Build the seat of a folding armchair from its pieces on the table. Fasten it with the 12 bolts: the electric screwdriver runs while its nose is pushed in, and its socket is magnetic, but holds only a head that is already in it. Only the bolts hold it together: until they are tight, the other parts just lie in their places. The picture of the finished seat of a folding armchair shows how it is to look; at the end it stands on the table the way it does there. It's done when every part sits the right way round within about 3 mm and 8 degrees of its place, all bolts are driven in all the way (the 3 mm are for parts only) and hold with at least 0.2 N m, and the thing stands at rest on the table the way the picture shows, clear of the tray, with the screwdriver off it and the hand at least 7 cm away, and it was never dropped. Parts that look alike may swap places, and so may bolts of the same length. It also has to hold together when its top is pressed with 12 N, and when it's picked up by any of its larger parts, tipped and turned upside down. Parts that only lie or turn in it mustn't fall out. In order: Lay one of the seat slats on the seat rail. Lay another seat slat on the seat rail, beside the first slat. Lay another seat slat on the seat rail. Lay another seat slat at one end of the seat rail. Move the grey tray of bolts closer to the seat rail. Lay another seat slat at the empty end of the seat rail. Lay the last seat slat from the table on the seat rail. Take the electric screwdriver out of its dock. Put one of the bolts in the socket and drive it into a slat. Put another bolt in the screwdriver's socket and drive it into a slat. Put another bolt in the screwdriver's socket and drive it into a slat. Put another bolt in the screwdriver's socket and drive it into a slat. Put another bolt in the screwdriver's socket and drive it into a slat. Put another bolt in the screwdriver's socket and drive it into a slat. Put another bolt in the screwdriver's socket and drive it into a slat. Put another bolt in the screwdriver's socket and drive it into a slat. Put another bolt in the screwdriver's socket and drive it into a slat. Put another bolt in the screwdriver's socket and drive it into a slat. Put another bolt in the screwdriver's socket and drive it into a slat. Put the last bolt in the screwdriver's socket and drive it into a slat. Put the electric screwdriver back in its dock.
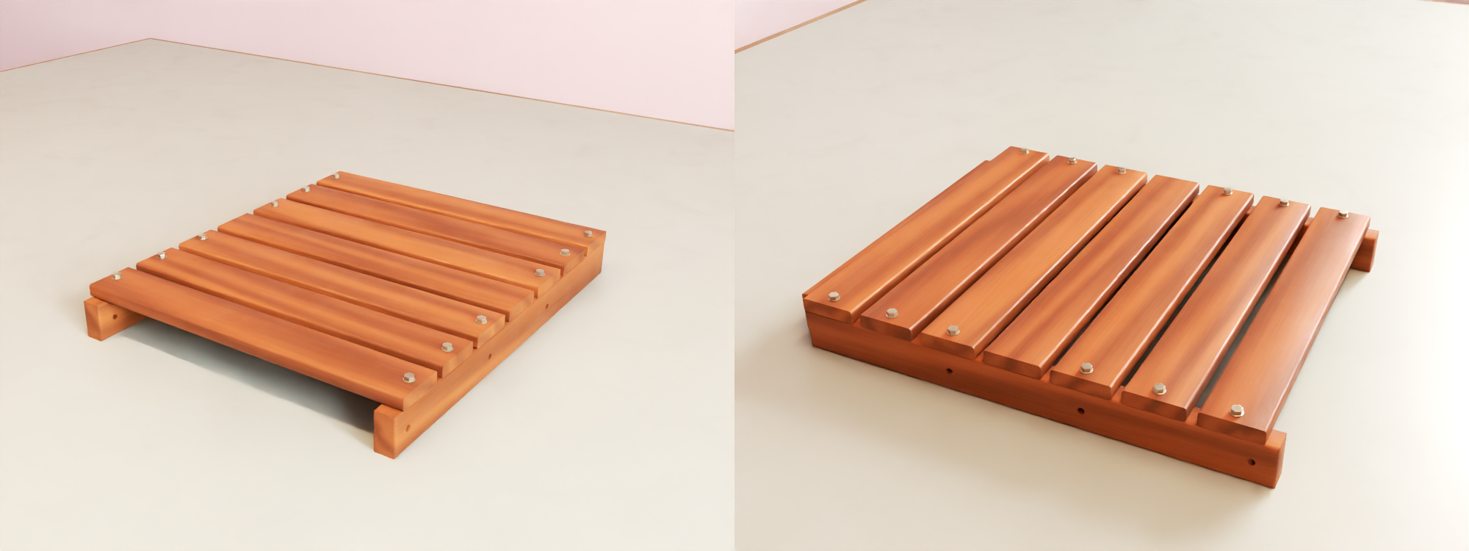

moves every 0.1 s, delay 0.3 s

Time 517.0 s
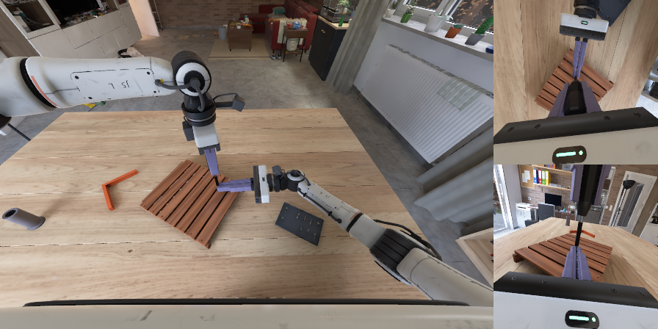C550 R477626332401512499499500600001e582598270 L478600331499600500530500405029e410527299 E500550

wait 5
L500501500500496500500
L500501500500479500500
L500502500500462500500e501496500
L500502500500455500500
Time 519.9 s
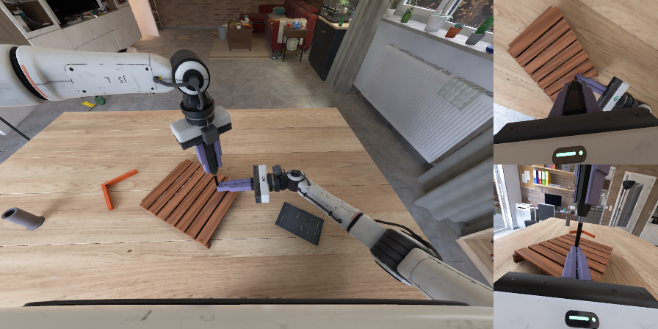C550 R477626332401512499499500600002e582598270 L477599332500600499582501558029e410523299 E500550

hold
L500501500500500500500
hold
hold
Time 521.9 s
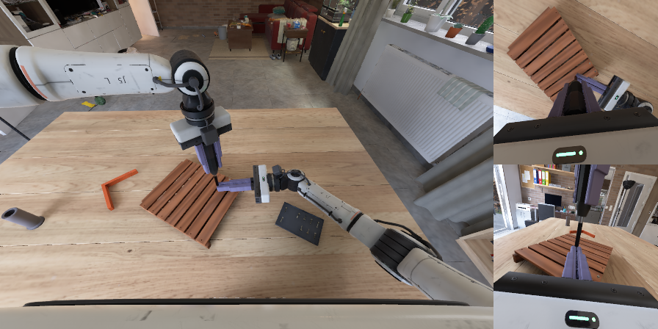C550 R477626332401512499499500600002e582598270 L477600331500600499583501556029e410523299 E500550

L500500500
hold
R500501500500500500497
hold
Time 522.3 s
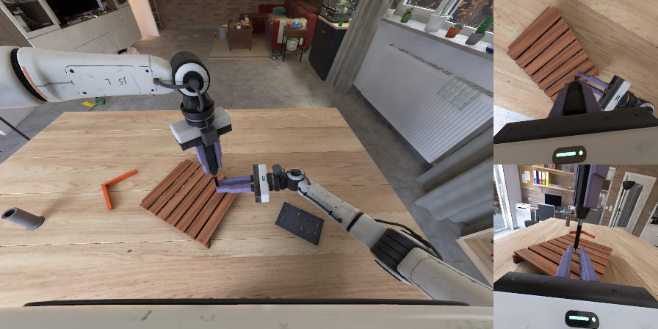C550 R477625332401511499498500600017e582598271 L477600331500600499583501556029e410523299 E500550

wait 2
R501501500500500500495
hold
R504501500
R510500500
R518496500
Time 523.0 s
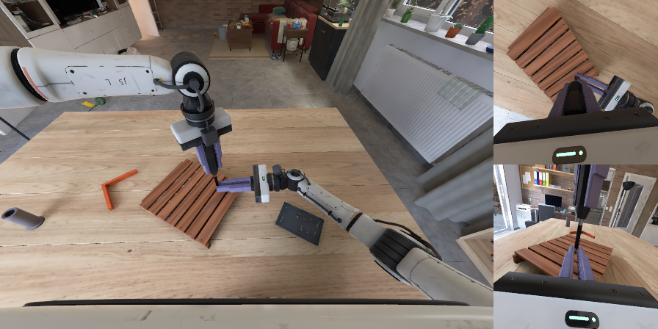C550 R477625332401511498498500600009e582598271 L477600331500600499583501556029e410523299 E500550

R527489499
R534478496499500500509 L493501504
R533468491498500499500 L499500511
R528470484491498494500 L499500521e510499505
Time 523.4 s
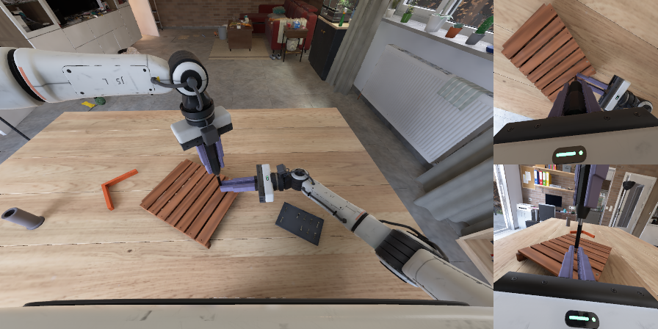C550 R481624332401512498498500600003e585598270 L478600331504600499583498556029e409523298 E500550

R523481475480494487500 L499501531
R520493471471493481500 L500505536
R517504472466495477500 L500510534
R516508475466499473500 L500512525
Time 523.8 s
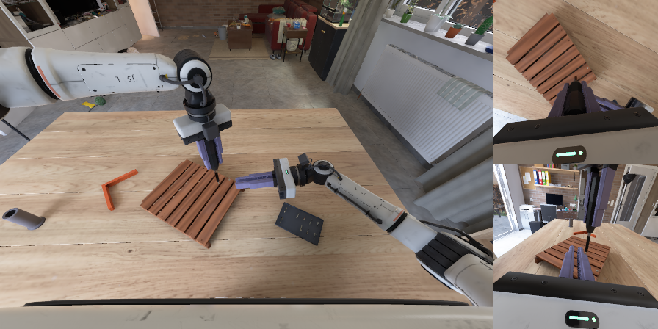C550 R494614328401516497498507600008e601592266 L477601337500600499583501556029e412524300 E500550

R517510479468503470500 L499513511
R520510484472509468500 L499510503
R521509487475513466500 L500504500
R523508491479518466500
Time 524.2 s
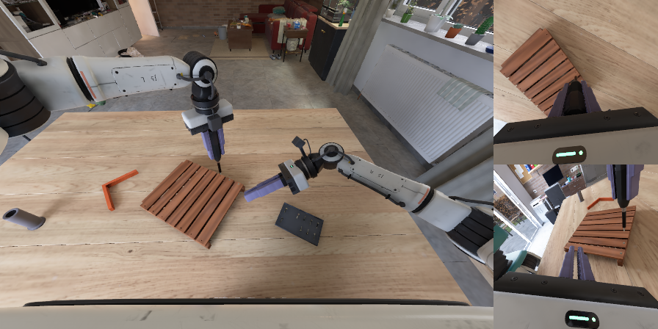C550 R503615314414545475507558581008e609577273 L477606351500600498583501556029e420528303 E500550

R524508495483523467500
R525506498486526468500
R525503501489529469500
R524501504493532470500e498473511
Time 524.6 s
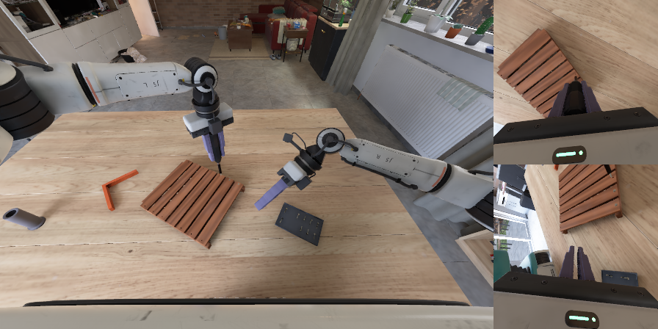C550 R513620309438573471556567549008e612564280 L477608351500600499583500556029e420529303 E500550

R524499506496535473500
R524498507500536475500
R524498507503537477500
R526505505504536480500
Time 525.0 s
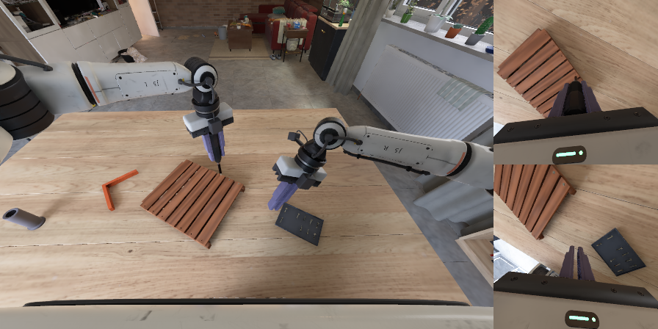C550 R523621309462590479591541511008e612553284 L477608351500600499583501556029e420529303 E500550

R531519502504531483500
R531531498503522488500
R526537494502511494500
R519534494
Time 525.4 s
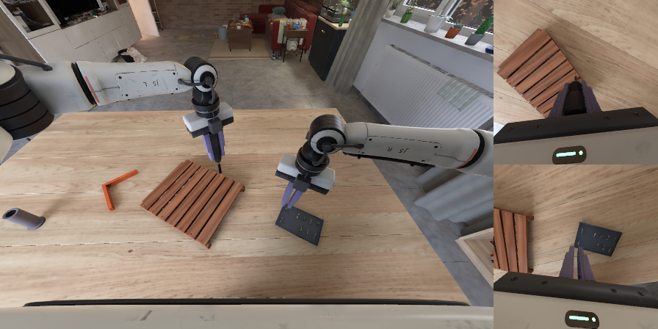C550 R536622311492600497589506454008e611546287 L477608351500600499583500556029e420529303 E500550

R512524495
R507514497
hold
hold
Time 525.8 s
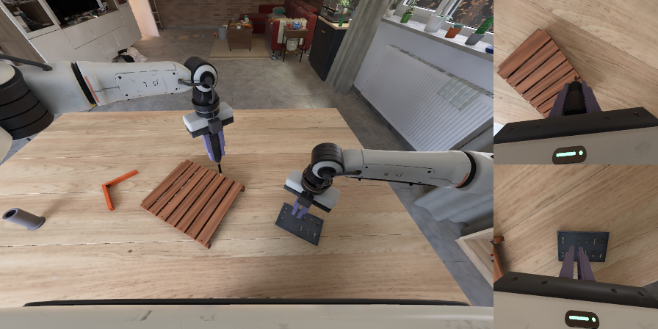C550 R546637309500600500581500441008e613551284 L477608351500600499583500556029e420529303 E500550

hold
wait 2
R500500500
hold
hold
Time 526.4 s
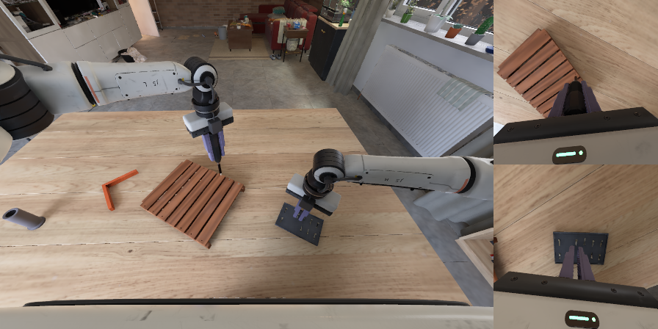C550 R548639308500600500581500441008e614552282 L477608351500600499583500556029e420529303 E500550

hold
hold
hold
hold
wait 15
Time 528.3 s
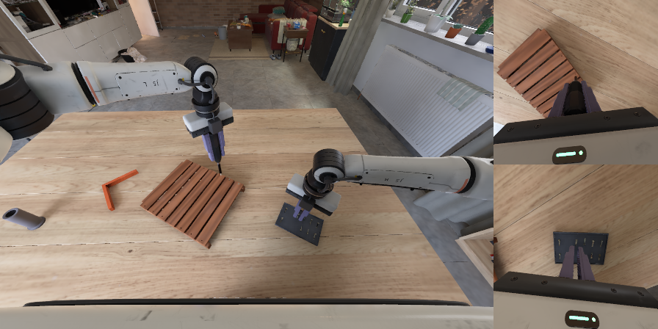C550 R548639308500600500581500441008e614552282 L477608351500600499583500556029e420529303 E500550

hold
hold
hold
hold
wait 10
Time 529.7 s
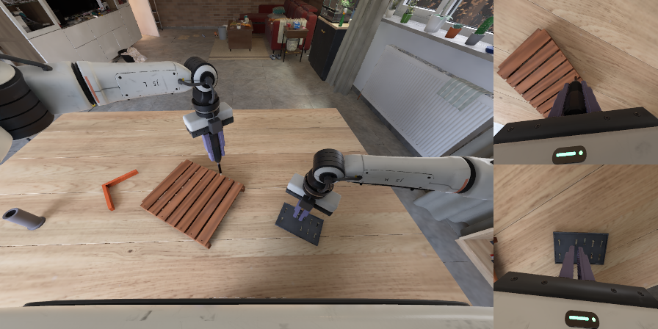C550 R548639308500600500581500441008e614552282 L477608351500600499583500556029e420529303 E500550

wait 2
L500500500
R501504501500499500500 L498501502
R502507502500498500500 L497502503
R502508503500498500500 L498502502
R501508503500498500500e498500502 L499502501
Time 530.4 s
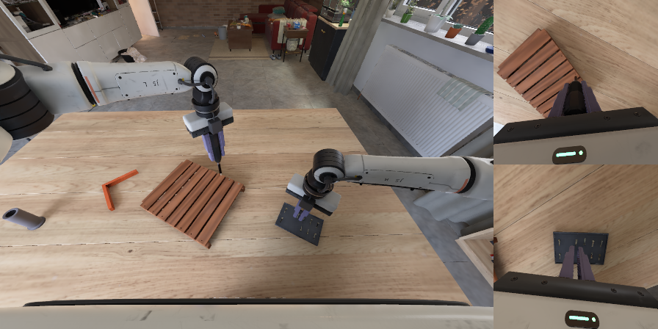C550 R548639308500600500581500441008e614552282 L477608351500600499583500556029e420529303 E500550

R501508501 L499501500
R500506500 L500501500
R500504500 L500501500
R500503500 L500501500
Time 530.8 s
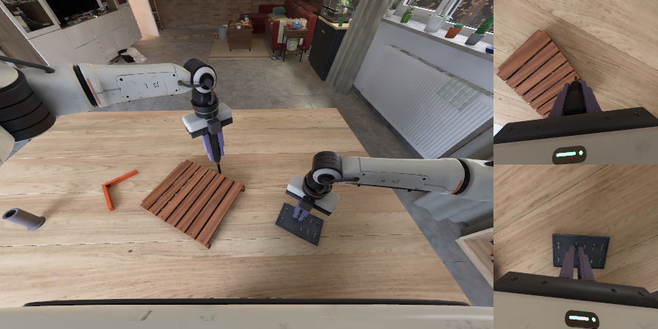C550 R548642309500600500583500444008e614553282 L476609352500600499583500556029e420530303 E500550

R500503499
R499503499 L500500500
R499502500 L500500500
R500501501 L500501500
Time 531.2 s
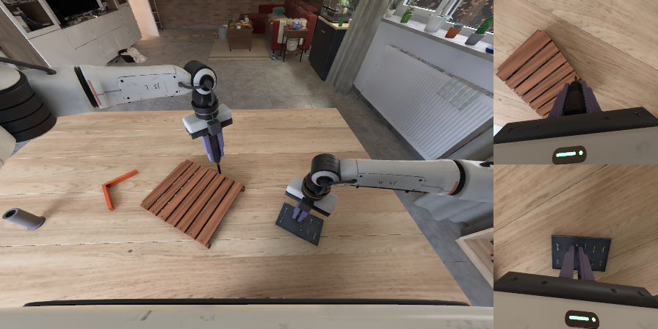C550 R548644310500600500583500444008e613554283 L476610352500600499583500556029e420530303 E500550

R500501501
R500501500 L500500500
R500501500 L500500500
R500501500500500500491 L500501500
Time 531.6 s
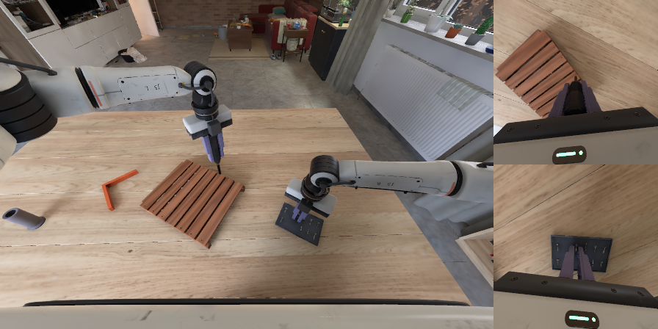C550 R548645310500600500583500444008e613554283 L476610352500600499583500556029e420531303 E500550

L500501500
L500501500
hold
hold
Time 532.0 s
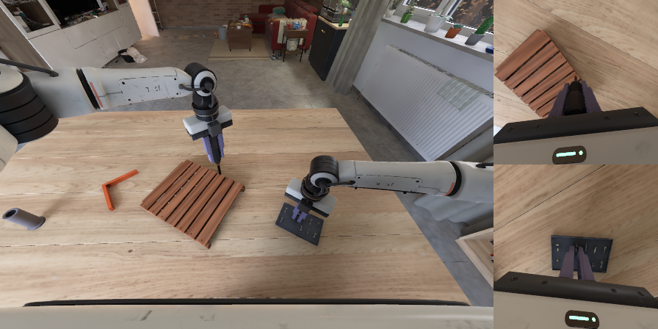C550 R548646310500600500583500444008e613555283 L476611352500600499583500556029e420531304 E500550

hold
hold
hold
hold
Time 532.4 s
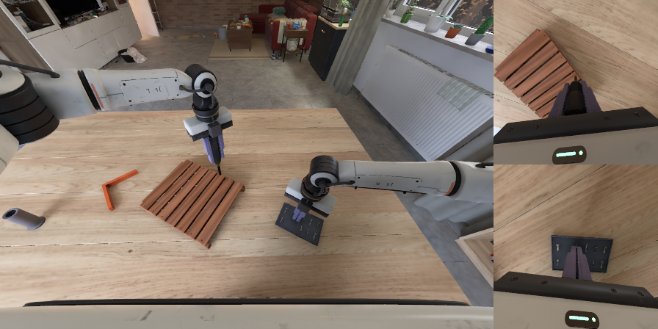C550 R548646310500600500583500444002e613555283 L476612352500600499583500556029e420531304 E500550

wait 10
R501497500 L500500500
R501490500 L500502500
R498481501 L500503500
R495473501 L500502500
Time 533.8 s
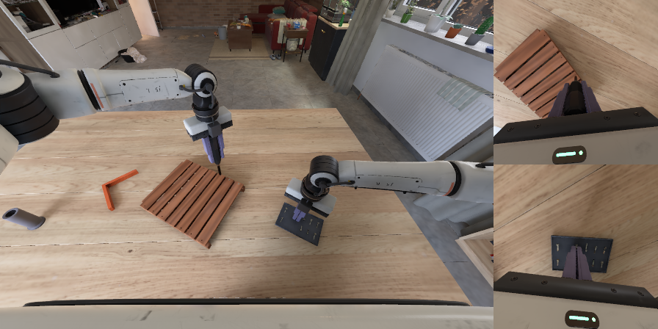C550 R548646310500600500583500444002e613555283 L476612352500600499583500556029e420531303 E500550

R490467505 L500502500
R484463509 L500503500
R478463510499494502500 L499505500
R473467508497484508500e491486510 L499506500
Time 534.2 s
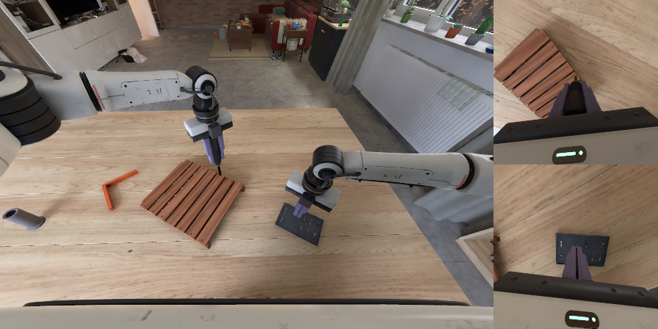C550 R547638310500600500583500444002e614551283 L476613352500600499583500556029e420532304 E500550

R471476504495475513500 L499506500e500501500
R472490500495468517500
R474500498496464520500 L500505500
R475503499499464523500 L500506500
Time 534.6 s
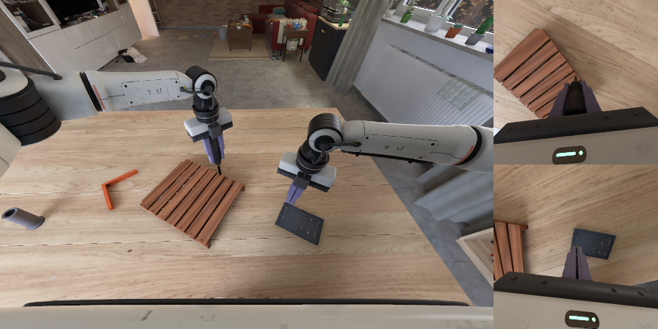C550 R536620314492600496591506459002e610544288 L476613353501600499583500556029e420532304 E500550

R475501502503465525500
R475500504507467526500
R475498506511469527500
R475497509515472528500
